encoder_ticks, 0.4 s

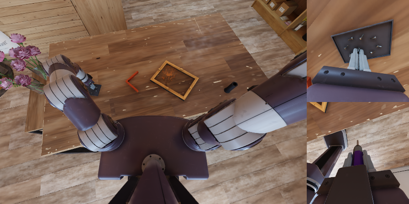R joints 59 -5 23 121 -1 41 -68, 198 -423 291, -1 0 -100, 15 -99 0, 31. L joints 36 57 37 50 4 35 -71, 452 463 17, 3 -3 -100, 53 85 -1, 6. Torso joints 737. Base. Head 0 68. Camera -1 0 827, 37 0 -93, 0 -100 0
2723,1993,2313,3427,2039,2509,1278,31,2460,2695,2473,2617,2093,2448,1236,6,737,0,0,2048,2047,2821

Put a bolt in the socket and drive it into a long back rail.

2723,1991,2312,3427,2039,2511,1279,21,2459,2699,2474,2615,2090,2442,1236,8,737,0,0,2048,2048,2821
